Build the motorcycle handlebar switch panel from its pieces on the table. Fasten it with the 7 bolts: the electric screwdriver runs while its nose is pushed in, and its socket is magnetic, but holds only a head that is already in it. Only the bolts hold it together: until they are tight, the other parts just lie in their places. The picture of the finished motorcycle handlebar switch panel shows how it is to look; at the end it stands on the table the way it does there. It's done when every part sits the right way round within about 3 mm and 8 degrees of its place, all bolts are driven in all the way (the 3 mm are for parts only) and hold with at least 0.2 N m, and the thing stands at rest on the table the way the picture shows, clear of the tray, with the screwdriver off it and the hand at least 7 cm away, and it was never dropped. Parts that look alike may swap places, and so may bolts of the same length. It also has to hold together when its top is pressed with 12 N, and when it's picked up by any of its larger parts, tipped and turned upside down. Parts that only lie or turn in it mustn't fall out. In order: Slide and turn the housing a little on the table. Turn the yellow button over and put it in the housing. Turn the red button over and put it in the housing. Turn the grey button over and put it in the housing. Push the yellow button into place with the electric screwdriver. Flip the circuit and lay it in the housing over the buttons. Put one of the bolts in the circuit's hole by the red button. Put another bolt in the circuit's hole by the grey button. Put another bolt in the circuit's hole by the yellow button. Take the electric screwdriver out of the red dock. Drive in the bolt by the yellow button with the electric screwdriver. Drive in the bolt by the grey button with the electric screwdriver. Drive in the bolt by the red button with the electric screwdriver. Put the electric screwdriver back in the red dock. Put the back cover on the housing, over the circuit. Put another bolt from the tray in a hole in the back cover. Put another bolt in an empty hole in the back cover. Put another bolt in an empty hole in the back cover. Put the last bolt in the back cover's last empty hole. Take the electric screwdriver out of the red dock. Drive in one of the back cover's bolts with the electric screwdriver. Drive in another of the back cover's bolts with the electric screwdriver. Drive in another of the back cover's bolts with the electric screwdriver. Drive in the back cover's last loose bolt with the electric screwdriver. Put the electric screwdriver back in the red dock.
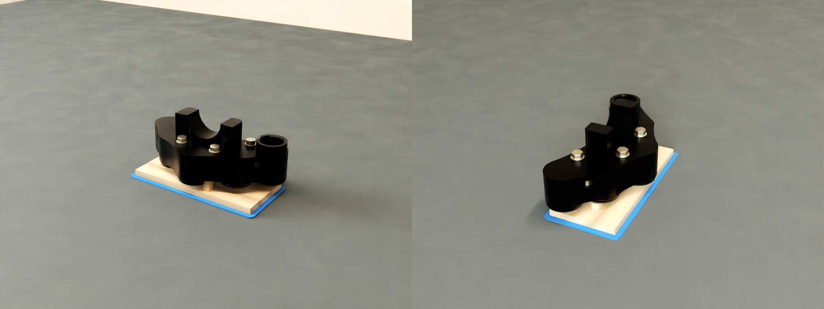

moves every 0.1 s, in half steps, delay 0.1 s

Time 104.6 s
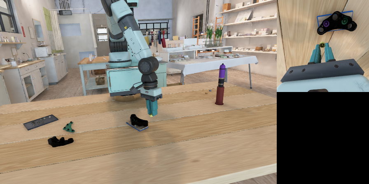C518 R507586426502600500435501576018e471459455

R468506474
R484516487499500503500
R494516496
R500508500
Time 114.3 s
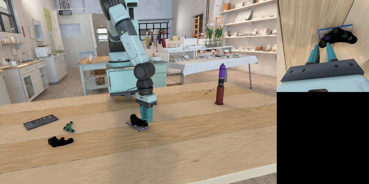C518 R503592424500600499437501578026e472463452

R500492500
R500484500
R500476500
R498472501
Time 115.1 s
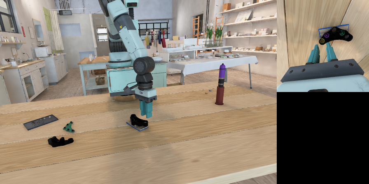C518 R503586424500600499437501578026e470459455

hold
hold
hold
hold
hold
hold
hold
hold
R500498500
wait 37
R503498503500500500506
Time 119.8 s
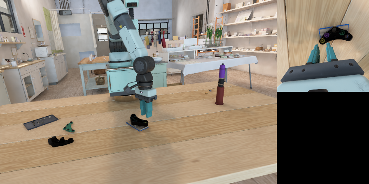C518 R503586424500600499437501578026e470459455

R509490511502500499500
R523484525
R545484546
R565490564501500497500
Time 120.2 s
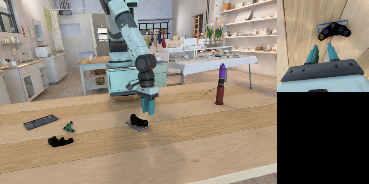C518 R508583429500600500437501578032e473456457

R578492574
R580494577
R578494578502498499500
R576494579504500498500
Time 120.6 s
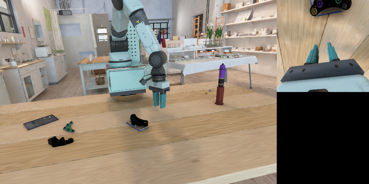C518 R525582444502600500437501578032e488452462

R576494579503500497500
R579494580
R579494576501500497500
R579496576504500498500
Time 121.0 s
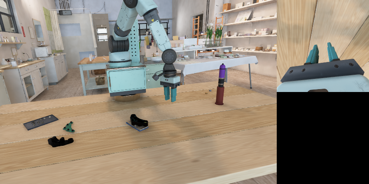C518 R541581460503600501437501578032e501450470

R582498578
R580500579501500497500
R583502580501500497500
R582506578503498497500
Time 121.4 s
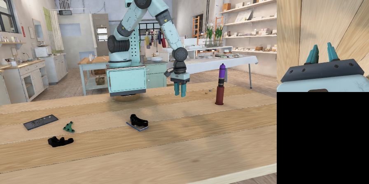C518 R561581479505600503437501578032e514451478

R580508577
R575508577
R579510580501500497500
R580512579503500497500
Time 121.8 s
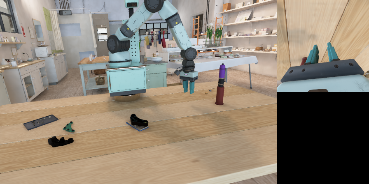C518 R575582493506600504437501577032e526455487

R577514576
R575514577501500497500
R578514578501500497500
R577514576501500497500
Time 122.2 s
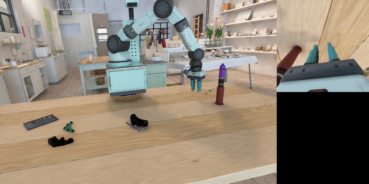C518 R591585509507600505437501577032e537462496

R580514577503500497500
R574514575
R570514570
R562516561501500497500
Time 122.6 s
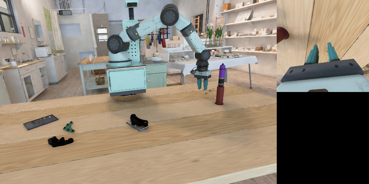C518 R607588524508599506437500577032e546472506

R550520548
R533522532
R518520518
R509516505
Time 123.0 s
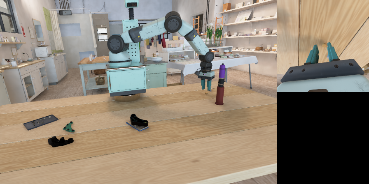C518 R615593532509599507437500577032e550479512

hold
hold
R500500500
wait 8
R498502501
R496510502
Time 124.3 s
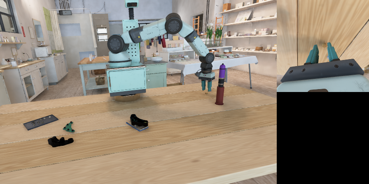C518 R615593532509599507437501577032e551480512

R495518504
R494522502
R496520502502500499500
R498516501
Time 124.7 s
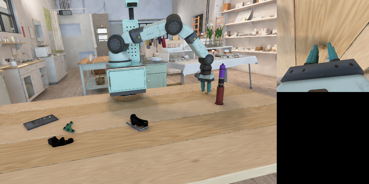C518 R614597532509599507437501577032e551483512

R501514502
R503510501
hold
R500502500
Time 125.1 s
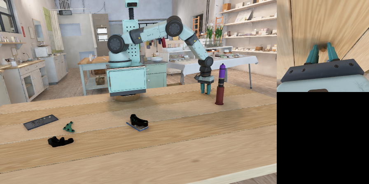C518 R615600532510599508436500577032e552484512

hold
hold
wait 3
R500500500500500500497
hold
